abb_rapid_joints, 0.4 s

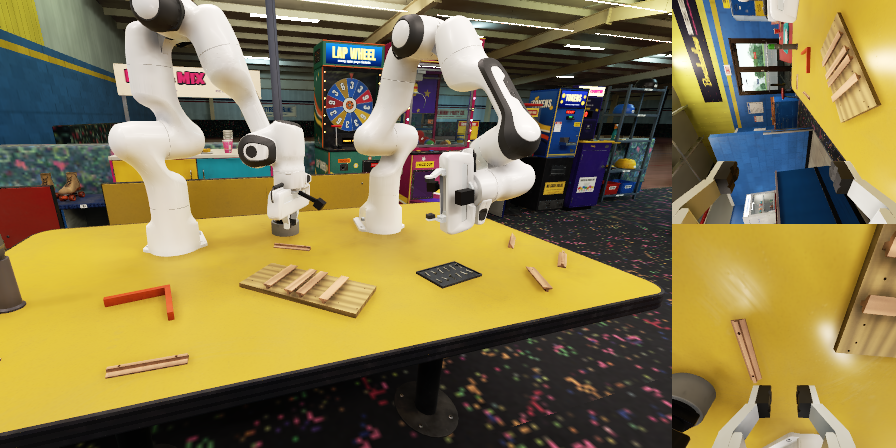R joints 34 1 30 160 -3 20 13, 226 -19 107, 0 -1 -100, 80 -60 1, 22. L joints -15 12 -2 140 73 91 -64, 485 277 222, 1 -99 -12, 1 12 -99, 80. Camera 1155 -174 401, -91 29 -30, 30 95 1
T_ROB_R: MoveAbsJ [33.9,1.0,29.8,159.6,-2.5,20.0,13.0], vmax, fine, tool0;
T_ROB_R: g_MoveTo 21.6;
T_ROB_L: MoveAbsJ [-14.5,12.0,-1.7,139.9,73.0,91.2,-63.5], vmax, fine, tool0;
T_ROB_L: g_MoveTo 80.0;

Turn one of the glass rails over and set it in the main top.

T_ROB_R: MoveAbsJ [42.4,12.6,25.1,154.7,-21.7,14.8,28.5], vmax, fine, tool0;
T_ROB_L: MoveAbsJ [-16.6,16.1,-2.2,139.9,72.9,97.9,-67.1], vmax, fine, tool0;
